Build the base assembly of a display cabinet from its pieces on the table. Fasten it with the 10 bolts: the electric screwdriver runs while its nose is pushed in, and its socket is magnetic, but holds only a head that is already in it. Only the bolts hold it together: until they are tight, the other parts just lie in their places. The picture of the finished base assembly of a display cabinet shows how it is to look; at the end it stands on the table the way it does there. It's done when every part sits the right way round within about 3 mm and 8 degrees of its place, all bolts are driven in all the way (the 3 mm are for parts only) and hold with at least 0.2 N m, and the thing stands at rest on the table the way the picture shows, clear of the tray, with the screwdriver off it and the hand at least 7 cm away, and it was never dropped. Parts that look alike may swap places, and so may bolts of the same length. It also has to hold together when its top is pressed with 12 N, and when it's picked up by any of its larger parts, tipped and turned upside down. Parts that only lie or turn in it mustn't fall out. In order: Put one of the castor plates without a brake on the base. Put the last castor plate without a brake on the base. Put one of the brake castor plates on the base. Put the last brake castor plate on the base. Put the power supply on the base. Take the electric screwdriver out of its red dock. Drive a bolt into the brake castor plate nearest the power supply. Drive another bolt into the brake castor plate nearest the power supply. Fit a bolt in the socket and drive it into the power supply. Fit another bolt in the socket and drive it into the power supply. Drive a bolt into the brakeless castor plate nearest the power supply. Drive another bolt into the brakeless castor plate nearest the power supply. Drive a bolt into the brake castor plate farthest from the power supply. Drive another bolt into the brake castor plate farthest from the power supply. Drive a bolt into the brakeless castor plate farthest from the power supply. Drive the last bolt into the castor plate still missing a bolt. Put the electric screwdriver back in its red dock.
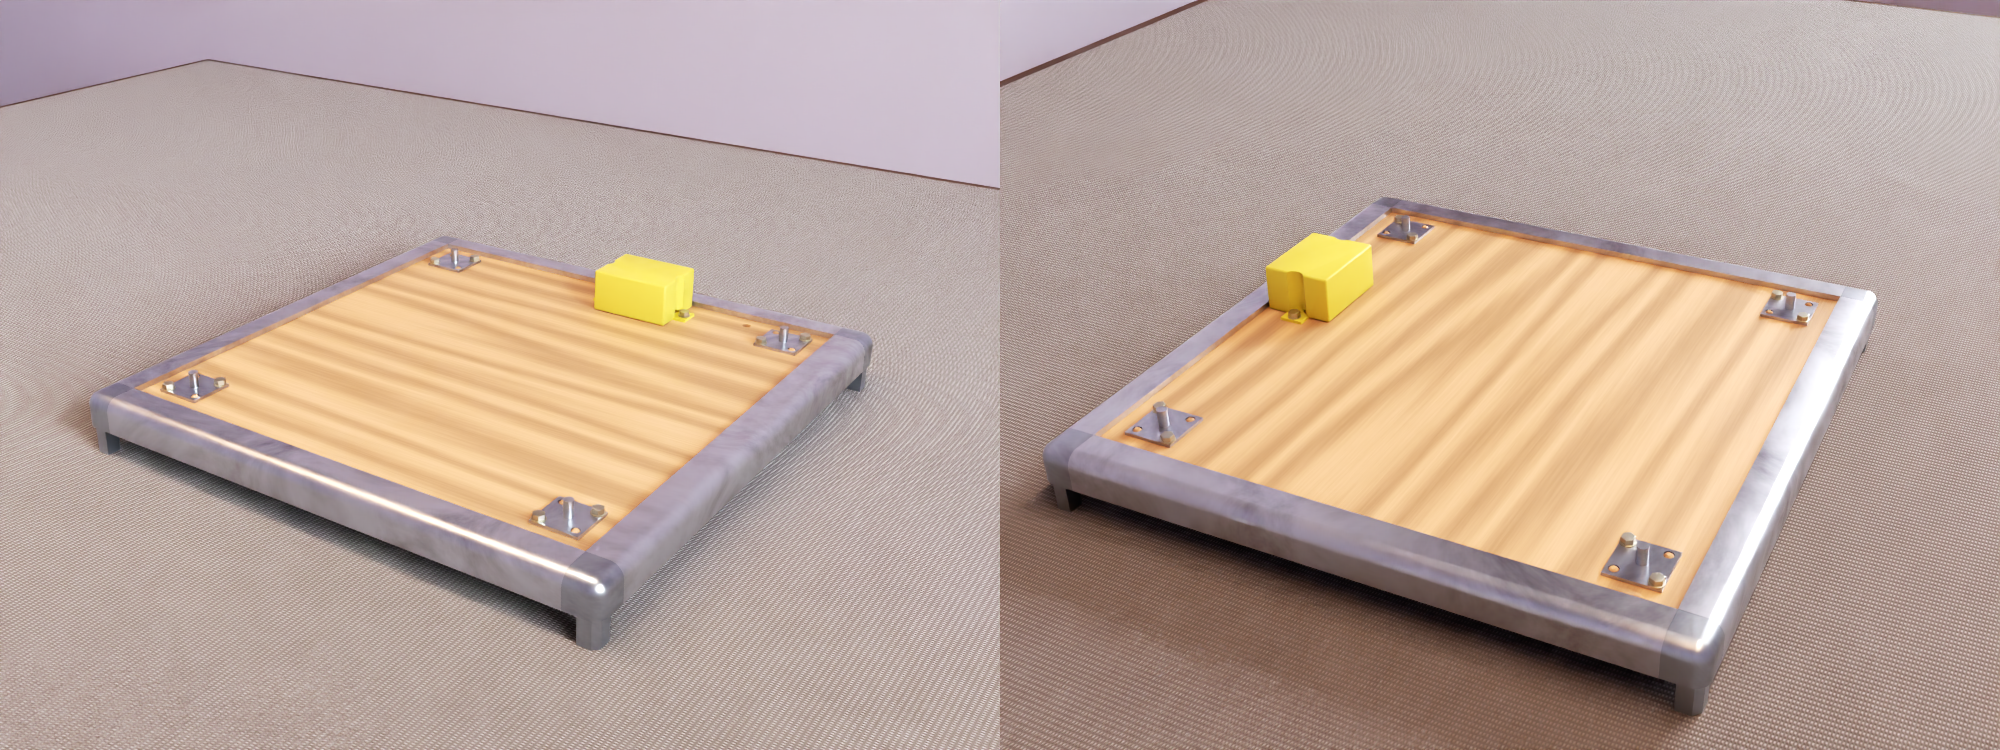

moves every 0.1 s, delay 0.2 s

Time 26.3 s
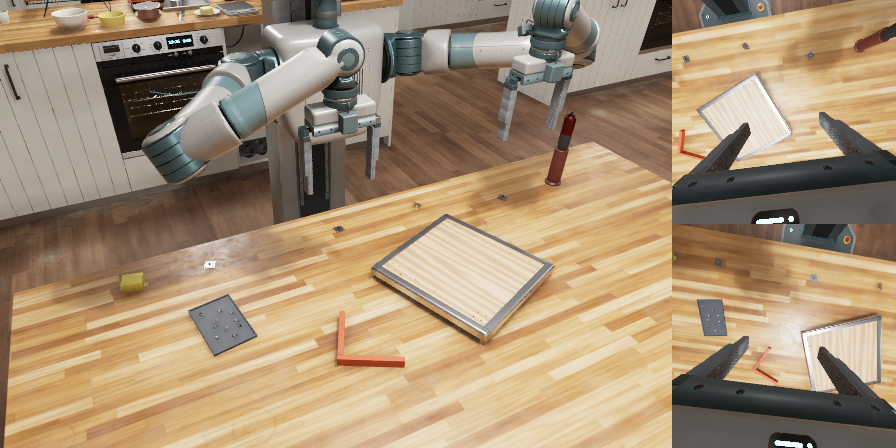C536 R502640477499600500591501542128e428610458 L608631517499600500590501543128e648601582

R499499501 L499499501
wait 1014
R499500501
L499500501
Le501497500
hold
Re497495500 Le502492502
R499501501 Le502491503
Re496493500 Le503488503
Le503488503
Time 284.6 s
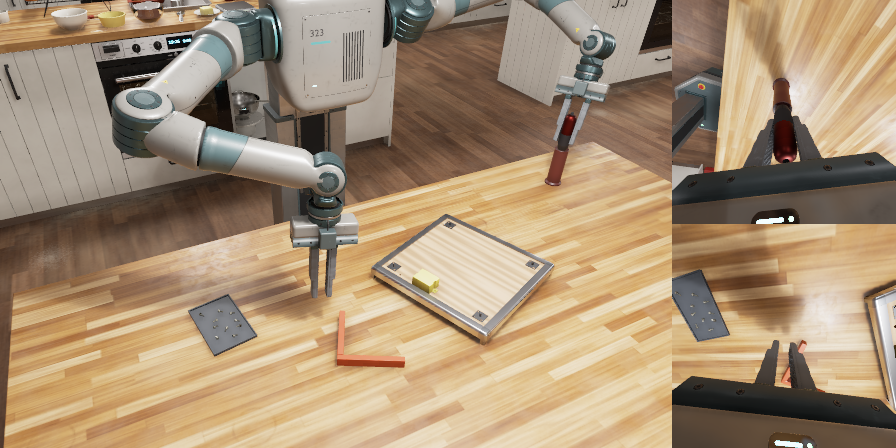C536 R489689446494599484598508518019e411598461 L662671585479593471582501443032e637579675

R430507482493520498496
R430506481493520498500e448499527
R432506481493520497500
R436507482494518497500
R445508485494516497500
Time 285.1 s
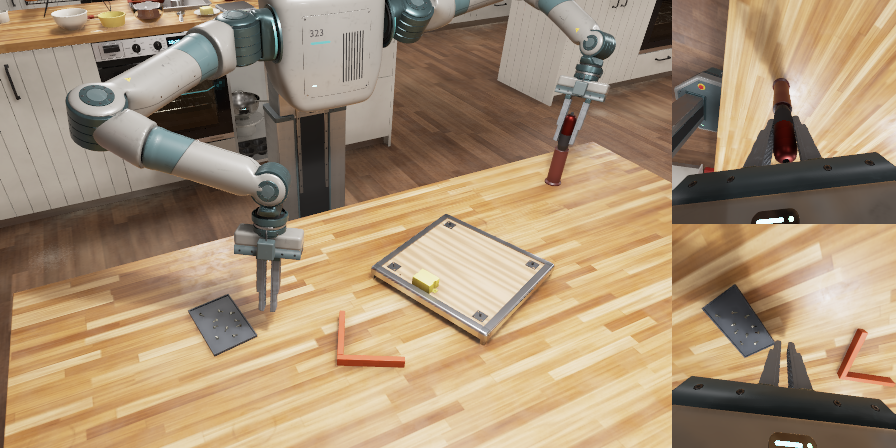C536 R462692439492597478599506490012e388599471 L662671585479593471582501443032e637579675

R460511489496511498500
R475513494497507499503
R487516497
R494517499499502500495
R497512499
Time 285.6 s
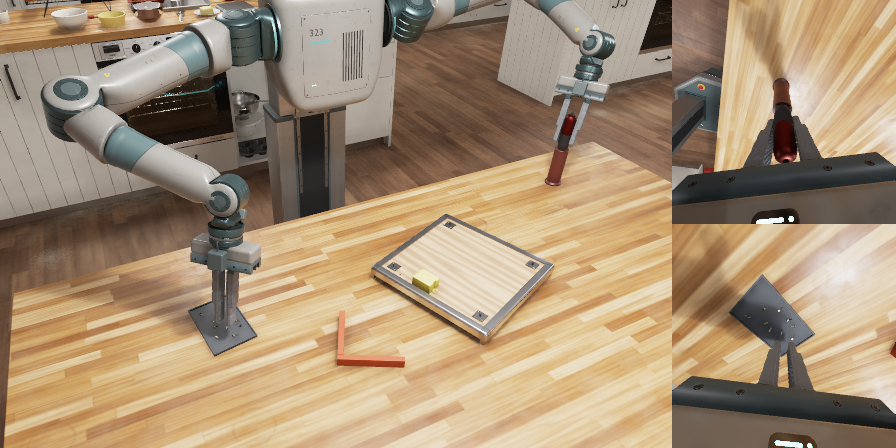C536 R442696433491596473595501470015e375600480 L662671585479594472582501443032e637579675

R499507500
hold
hold
hold
hold
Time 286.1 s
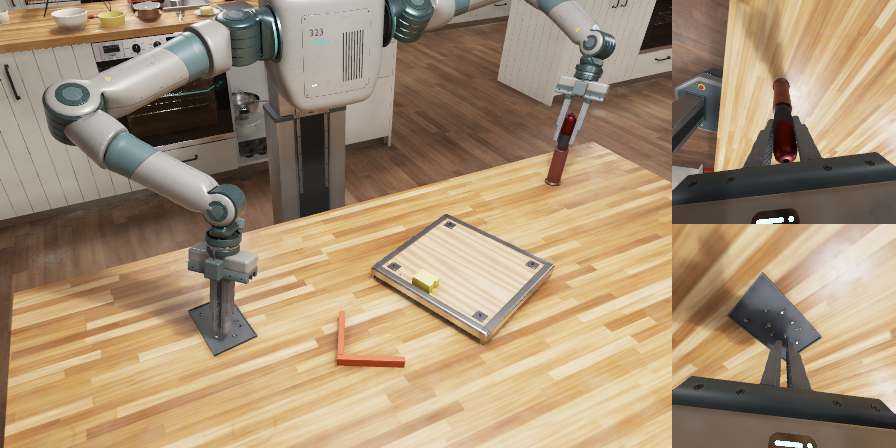C536 R441700433490596472595501468009e375602480 L662671585479594472582501443032e637579675

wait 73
R500500501500499500500
R500503501500498500500
R500506502500496500500
R500507502500496500500
R500506502
R499504501
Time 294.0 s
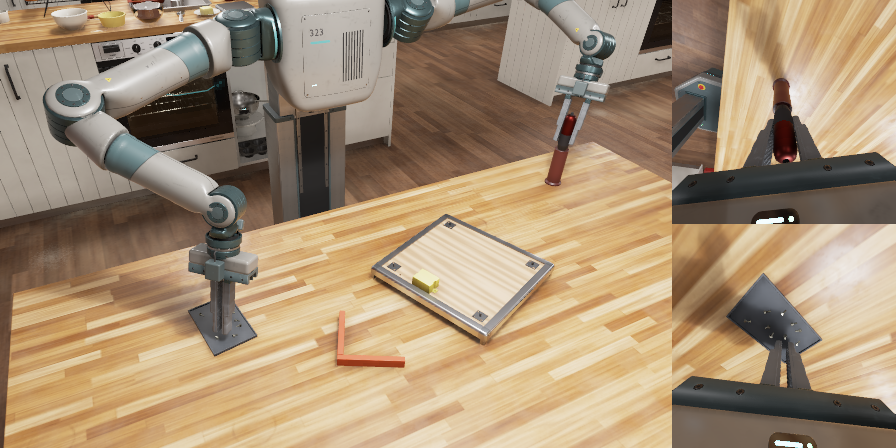C536 R441702433491596472596501471009e375602480 L662671585479594472582501443032e637579675

R499503501500499500500
R499502501
R500502501
R500502501
R500502500
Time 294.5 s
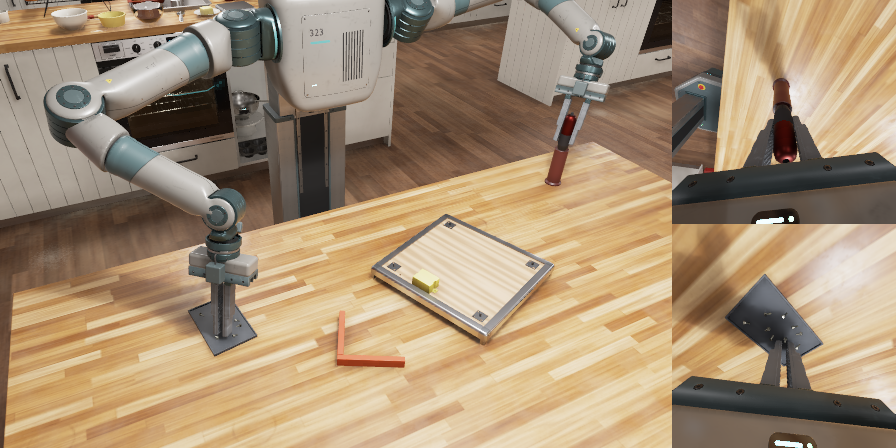C536 R441703433491596472596501473009e375603480 L662671585479594472582501443032e637579675

hold
hold
hold
R500500500500500500497
hold
hold
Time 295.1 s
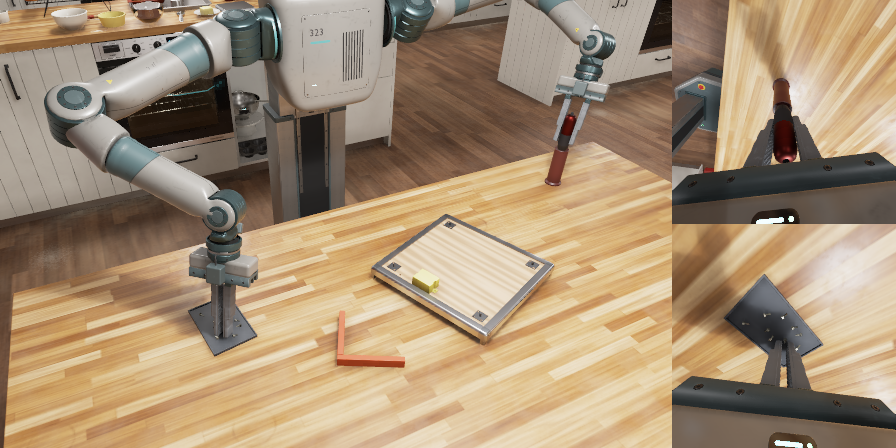C536 R441704433492596472596501473009e375603480 L662671585479594472582501443032e637579675

hold
hold
hold
R499500501500500500497
hold
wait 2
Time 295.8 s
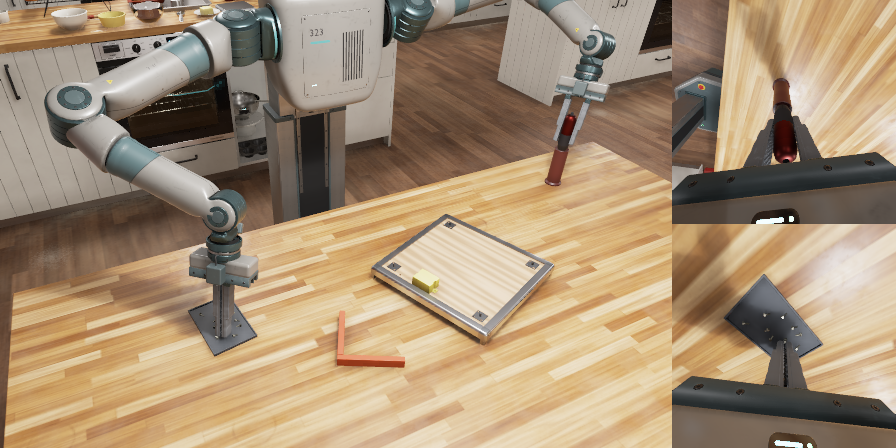C536 R441704433491596472596501473003e375603480 L662671585479594472582501443032e637579675

hold
hold
hold
hold
hold
hold
hold
hold
hold
hold
R500500500
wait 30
L500499501
R500495501 L501494501
R500488501 L501486501
R500475501 L501474502
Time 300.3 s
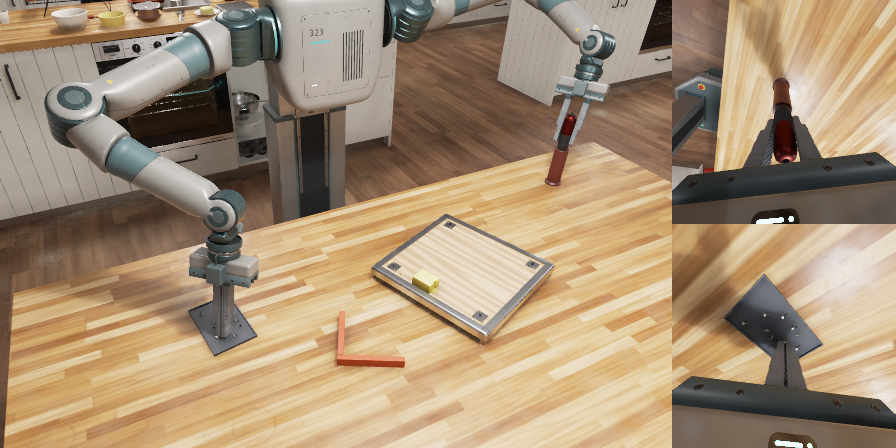C536 R441704433491596472596501473002e375603480 L662671585479594472582501443032e637579675

R502465503500501499500 L500463502
R517465507502503497500e503486496 L499451502e494496508
R535472512504505494500 L498443501
R553483517507508491500 L498438500
R564490521509509490500 L498437499500501500500
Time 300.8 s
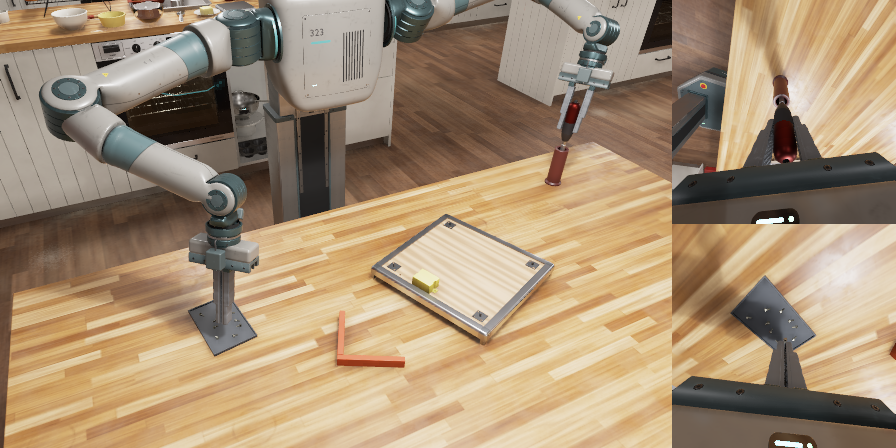C536 R444694434493596473596499471002e373600481 L662660586480594471582501443032e635577677

R569493524510511489500e538502475 L492447493498510497500
R570494525510511489500 L485460484495521493500
R571494526510511489500 L476477472492535489500
R572493525511511489500 L471489463489544486500
R572494526512511489500 L468496458488550483500
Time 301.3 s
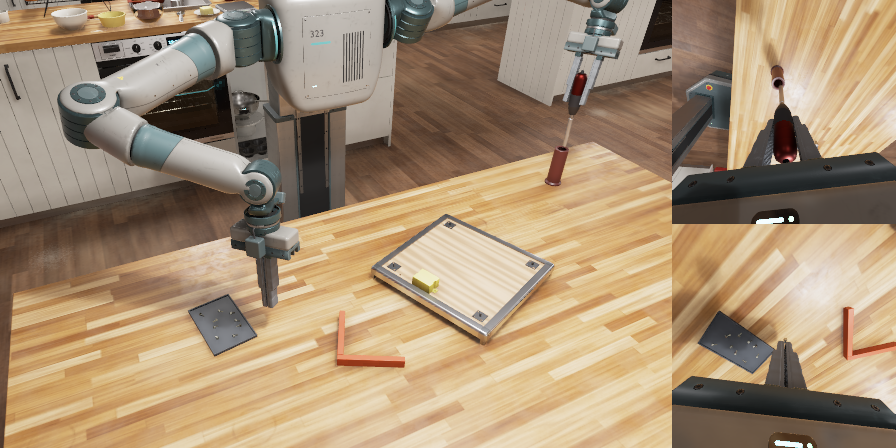C536 R469690442502599484591491459002e386600472 L660640583480594472575496434032e634577679

R571495526512511489500e544508482 L466499456487553482500
R571495525512511490500 L465499456487553481500
R571495525512511490500 L463499456488554481500
R570496524512511490500 L463500457488553481500
R570496524512511491500 L463501457488554481500
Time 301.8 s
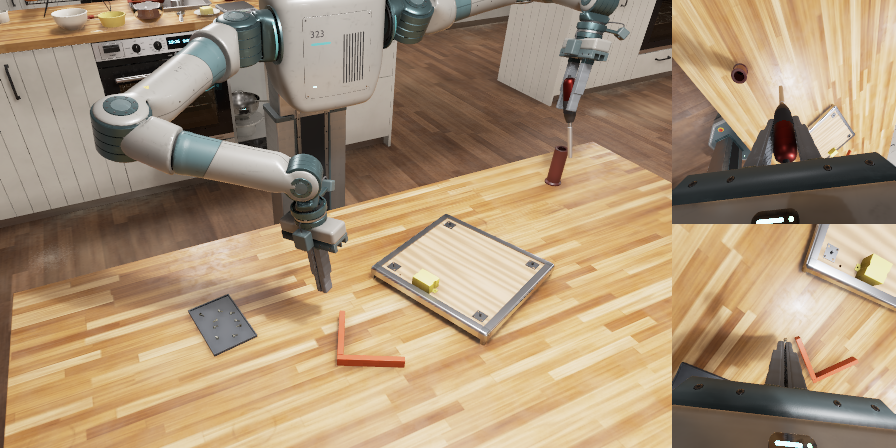C536 R497688452514599499582487444002e402602465 L648639567482594470514472405032e639582671

R570495524513511491500 L463501456488553481500
R571495525513511492500e550513493 L463501455488553480500
R571494525514511492500 L463501455489553479500
R571493523514510492500 L463501455489553479500
R570494524514510492500 L463502456489553479500
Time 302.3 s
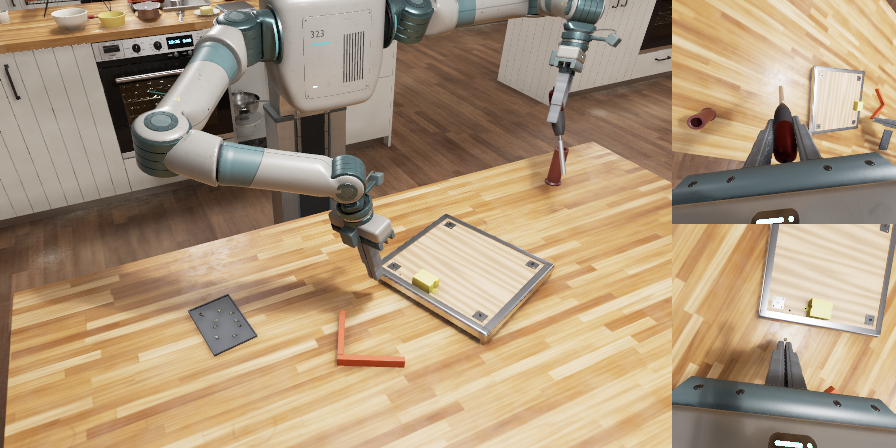C536 R524687461526596513571490430002e421608460 L634640550484593468442465427032e647589658

R569494524513510493500 L462501456489553479500e514521446
R562493523512509494500 L463501456490553479500
R553493521510507495500 L463501455490553478500
R540492516507505496500 L463502455490553478500
R530492513e526501502 L463503456490553477500
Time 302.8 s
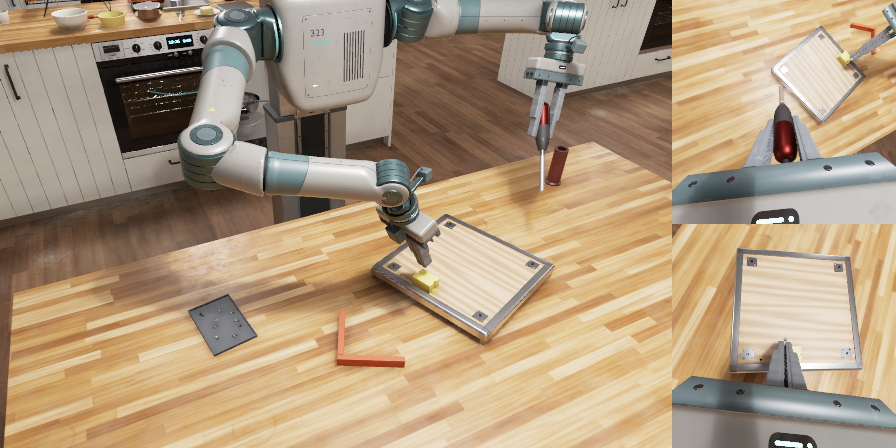C536 R551685470536590525561498421002e441614460 L620642533487593465402482490032e653597638

R522491511502502499500 L462502456490553477500
R518491511 L463501456491553477500
R512493508 L463500456491553477500e496511438
R507495505 L464500456491552477500
R502497502500500499500 L464500456491552476500
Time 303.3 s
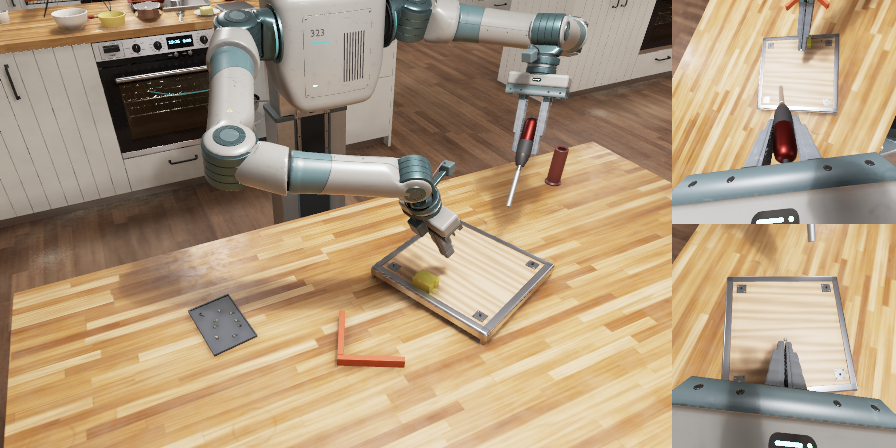C536 R562682475539587529558501419002e451614461 L607643515489592462420514558032e654604614

L464500456491552476500
L463501456492552475500
L464501457492550476500
L468503462493543479500
L473504470495534484500
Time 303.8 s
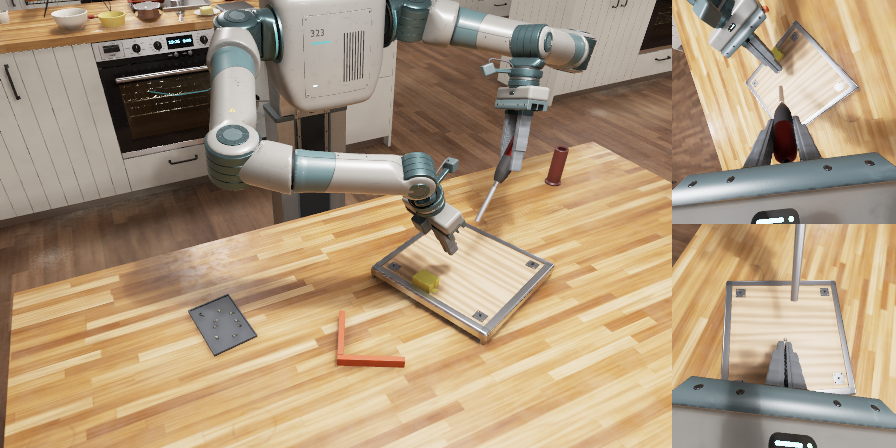C536 R564682475540587529558501418002e452614461 L594645498491591459484539591032e651607591

L480507479497522489500
L486509487498513494500
L491508494
hold
hold
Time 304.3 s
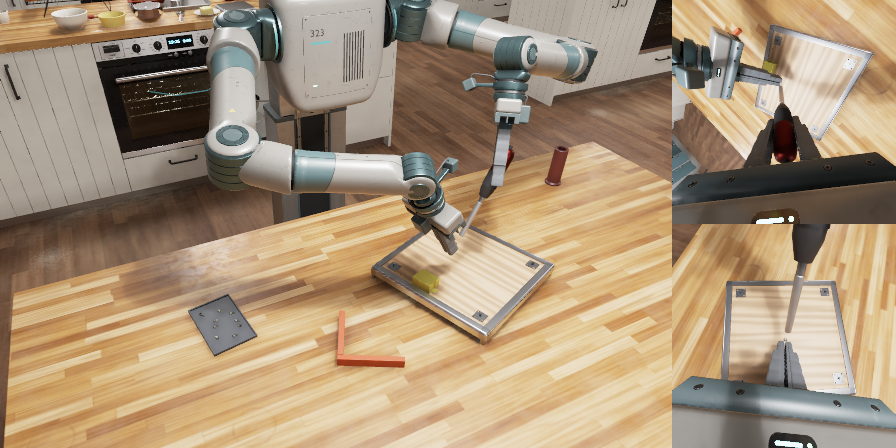C536 R564682475540587529558500419002e452614461 L586648487492590458526543587032e646608576

hold
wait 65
R500499501501500498500
R501497501504500494500
R502496502508501490500
R502494503510501487500
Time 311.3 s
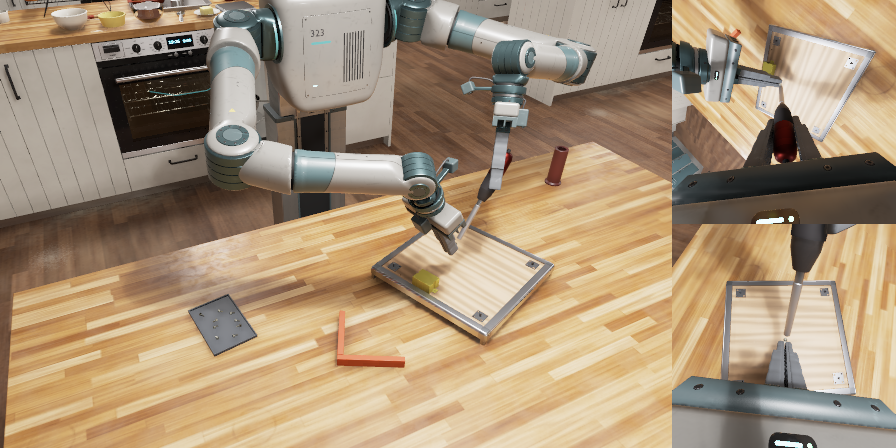C536 R564682475540587529558500419002e452614461 L585649487491590458527543586032e646609576

R502495503509501488500
R501495502
R501496502
R501497502
hold
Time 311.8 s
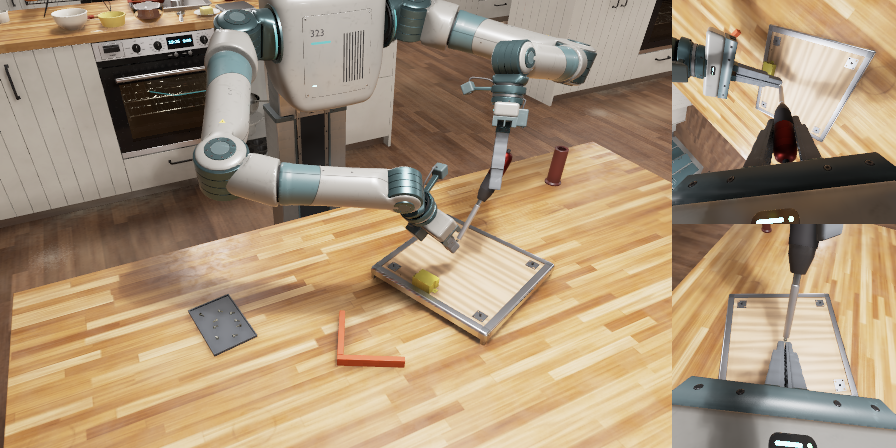C536 R565680476551578537557501418002e446621462 L585649487491590458527543586032e646609576

R501498502
hold
R501498502
hold
R501498502
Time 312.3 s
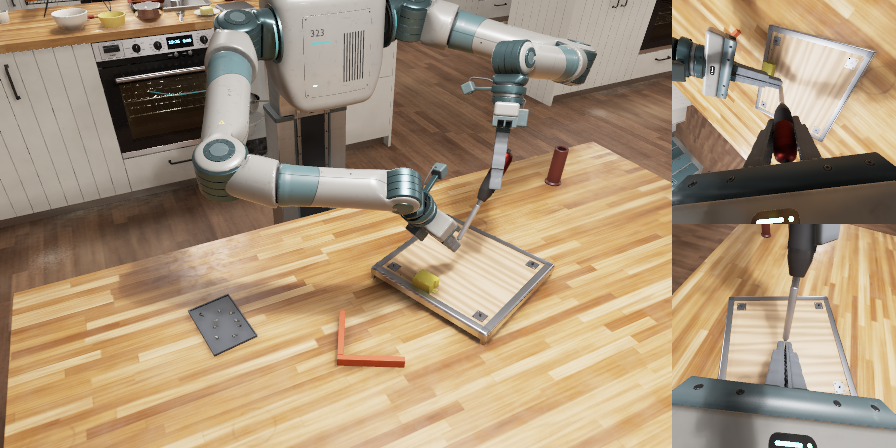C536 R565680476552577537557501418002e446622462 L585649487491590458527543586032e646609576

R500499502499500501500
R500498502497499504500
R499498501495499507500 L498498500498503499500
R499497501494500509500 L498498499495508498500
R498497500493500510500 L498498498491516496500e505501513
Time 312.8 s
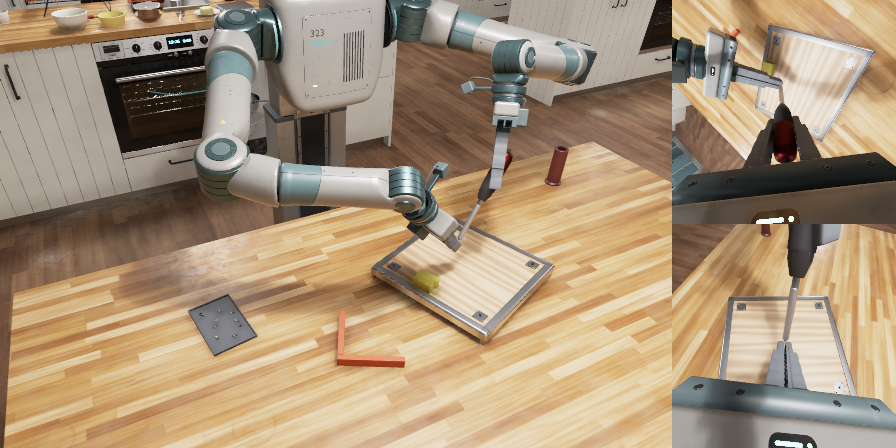C536 R566680477551578537557501418002e447621462 L585649487492590458527543586032e646609575

R498497501493500510500 L498497498487524493500
R498496500494500509500 L497497497484531490500
R498496500496500506500 L496496497482535489500
R499497501 L496497498481536488500
L496496498481537488500
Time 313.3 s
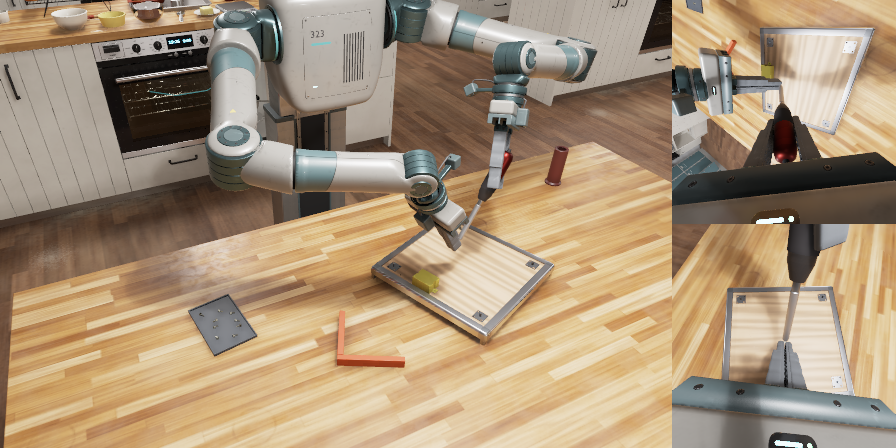C536 R565679476540587530558501418002e453614461 L585648486488586451548548573032e648609580

L496496499481537487500
L495496499481538487500
L495496499480538487500
L495496500480538487500
R498498500 L495496500481537488500e503499517
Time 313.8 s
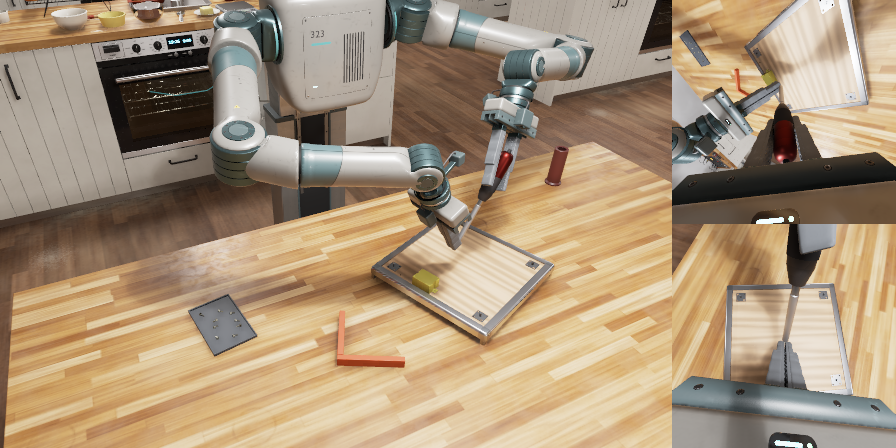C536 R566679476538588528557502418002e455612461 L584647485475577441580551533032e651611593

L495496501482535488500
L496496501485529490500
L497497501490518493500
hold
hold
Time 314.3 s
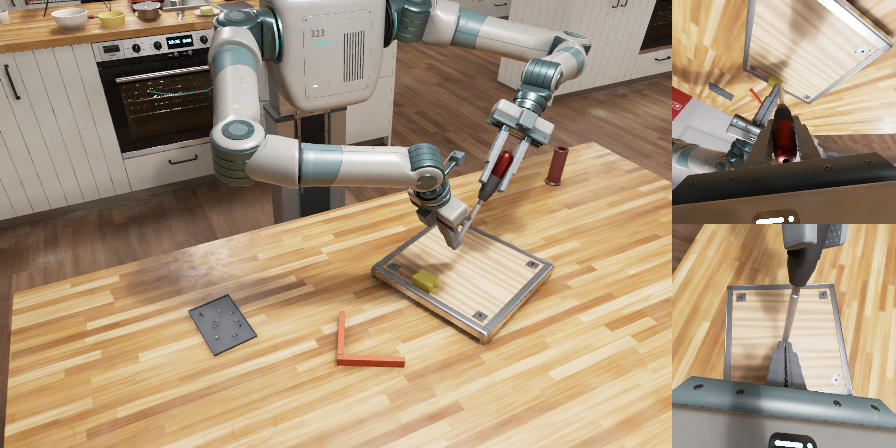C536 R565679476538588528557502418002e455612461 L582646485455566440589537473032e652611600

hold
L499498501499500499500
hold
hold
hold
